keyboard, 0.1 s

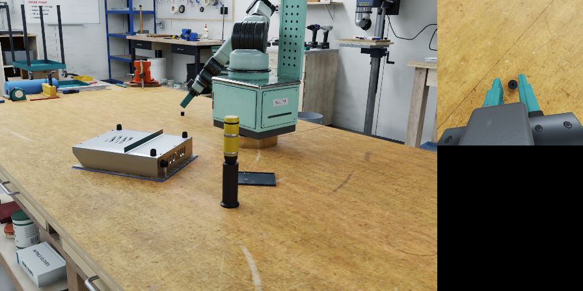R -158 400 1999, -62 78 1, 1 0 100, 28. Camera 1217, 0 29 96, 100 -1 0

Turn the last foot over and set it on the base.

> f3 j1
